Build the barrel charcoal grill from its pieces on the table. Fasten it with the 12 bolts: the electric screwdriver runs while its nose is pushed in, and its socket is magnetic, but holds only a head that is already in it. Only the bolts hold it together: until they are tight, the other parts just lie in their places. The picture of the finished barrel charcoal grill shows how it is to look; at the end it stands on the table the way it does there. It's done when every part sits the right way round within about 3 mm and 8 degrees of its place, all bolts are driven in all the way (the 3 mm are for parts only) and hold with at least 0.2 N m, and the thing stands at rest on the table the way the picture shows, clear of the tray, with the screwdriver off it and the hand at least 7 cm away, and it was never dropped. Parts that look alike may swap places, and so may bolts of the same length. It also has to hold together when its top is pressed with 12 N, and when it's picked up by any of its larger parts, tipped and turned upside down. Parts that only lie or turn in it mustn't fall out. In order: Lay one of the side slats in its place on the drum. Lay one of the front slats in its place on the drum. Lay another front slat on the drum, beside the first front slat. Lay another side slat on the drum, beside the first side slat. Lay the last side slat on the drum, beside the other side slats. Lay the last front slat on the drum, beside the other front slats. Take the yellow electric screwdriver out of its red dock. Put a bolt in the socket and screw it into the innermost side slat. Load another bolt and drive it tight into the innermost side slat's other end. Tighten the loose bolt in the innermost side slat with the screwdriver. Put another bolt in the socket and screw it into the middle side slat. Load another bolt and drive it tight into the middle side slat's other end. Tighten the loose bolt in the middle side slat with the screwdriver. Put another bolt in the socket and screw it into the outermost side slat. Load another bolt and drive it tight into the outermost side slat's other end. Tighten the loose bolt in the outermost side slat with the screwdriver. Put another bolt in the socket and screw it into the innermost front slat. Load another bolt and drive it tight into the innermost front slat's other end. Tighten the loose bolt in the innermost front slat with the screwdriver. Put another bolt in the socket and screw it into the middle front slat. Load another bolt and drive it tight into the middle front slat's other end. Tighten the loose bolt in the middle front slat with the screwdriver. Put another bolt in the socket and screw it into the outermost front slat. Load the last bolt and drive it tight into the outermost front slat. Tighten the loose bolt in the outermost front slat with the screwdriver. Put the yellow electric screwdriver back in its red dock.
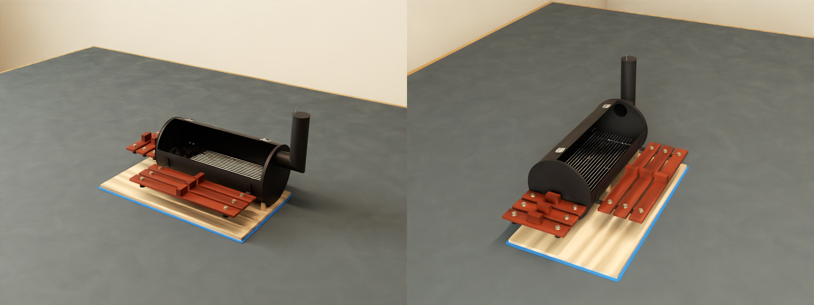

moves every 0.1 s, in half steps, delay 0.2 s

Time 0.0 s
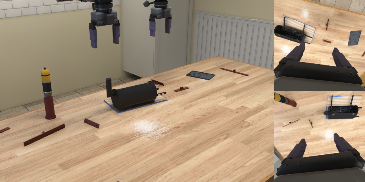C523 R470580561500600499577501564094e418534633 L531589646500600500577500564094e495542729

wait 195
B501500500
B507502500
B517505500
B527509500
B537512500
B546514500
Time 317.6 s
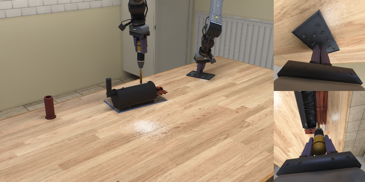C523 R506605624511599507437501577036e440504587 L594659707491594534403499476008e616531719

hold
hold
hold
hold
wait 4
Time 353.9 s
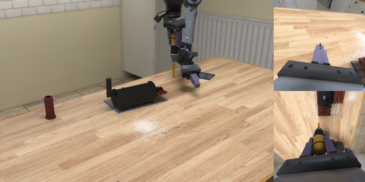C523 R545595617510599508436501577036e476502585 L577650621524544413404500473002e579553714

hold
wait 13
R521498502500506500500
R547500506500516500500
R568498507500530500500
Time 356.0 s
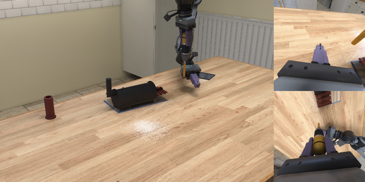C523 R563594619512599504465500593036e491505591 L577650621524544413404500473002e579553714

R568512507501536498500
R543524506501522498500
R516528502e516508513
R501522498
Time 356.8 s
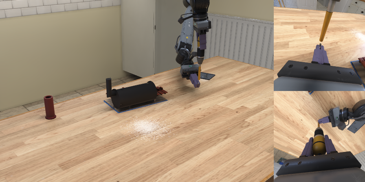C523 R578600621513599500492501600036e503508599 L577650621524544413404500473002e580553714

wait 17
R500500500
R500506500
R500510500
R499510502
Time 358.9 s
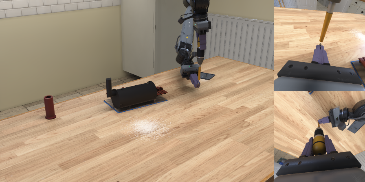C523 R578601621513599500492501600036e503509599 L577650621524544413404500473002e580553714

R499506502 L500498500
R500504500
R501502498
hold
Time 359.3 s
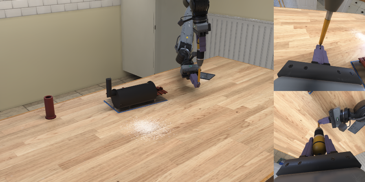C523 R578603621513599500492501600036e503510600 L577650621524544413404500473002e580553714

R500500500 L501500498
R502500501
hold
R499498502
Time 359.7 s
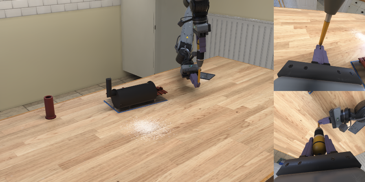C523 R578603621513599500492501600036e504510600 L577650621524544413404500473002e580553714

R497498501
R497498497
hold
R502498494
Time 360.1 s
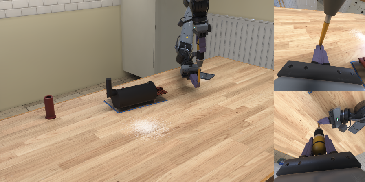C523 R577603622513599500492501600036e503510600 L577650621524544413404500473002e580553714

R503498497
R504496501
R503496503
R504498501
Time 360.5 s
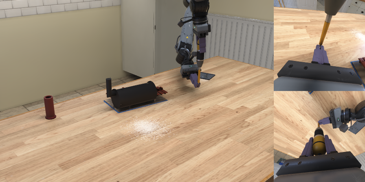C523 R578603621513599500492501600036e504510600 L577650621524544413404500473002e580553714

hold
R500498500
hold
hold
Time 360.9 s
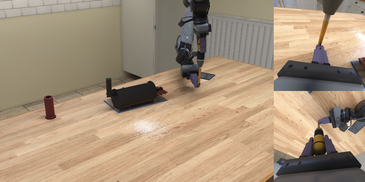C523 R578603621513599500492501600036e504510600 L577650621524544413404500473002e580553714

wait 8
R500496500
R500494500
hold
R498498499
hold
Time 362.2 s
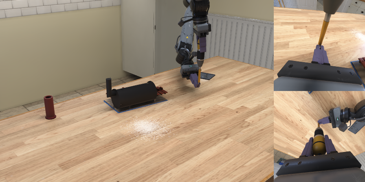C523 R578603621513599500492501600036e504510600 L577650621524544413404500473002e580553714

R498500499
hold
R500500500
hold
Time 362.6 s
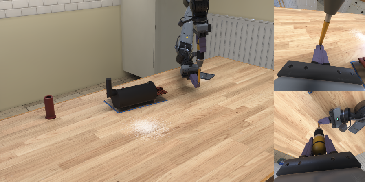C523 R578603621513599500492501600036e503510600 L577650621524544413404500473002e580553714

R502500501
hold
R499500502
R496500500
R494500498
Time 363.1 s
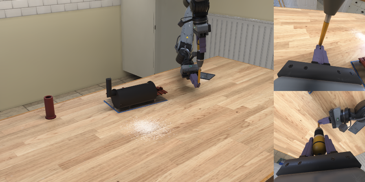C523 R578603622513599500492501600036e504510600 L577650621524544414404500473002e580553714

R498498495
R504498495
R505500498
R504500501
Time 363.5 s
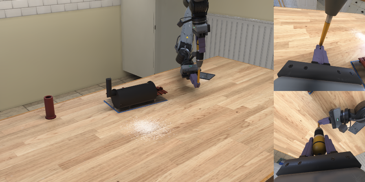C523 R577603621513599501492500600036e503510600 L577650621524544414404500473002e580553714

R503500503
hold
hold
hold
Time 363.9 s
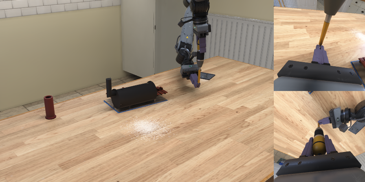C523 R578604621513599500492501600036e504510601 L577650621524544414404500473002e580553714

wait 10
R500496500
hold
R499496497
R497496497
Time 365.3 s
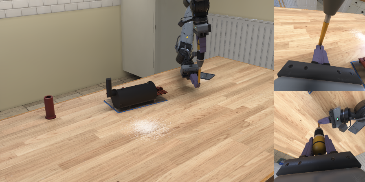C523 R578603622513599500492501600036e504510600 L577650621524544413404500473002e580553714

hold
R500498500
R502500501
R502502501
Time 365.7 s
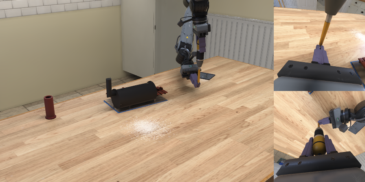C523 R577603621513599500492501600036e503510600 L577650621524544413404500473002e580553714

hold
R502500501
hold
R499500502
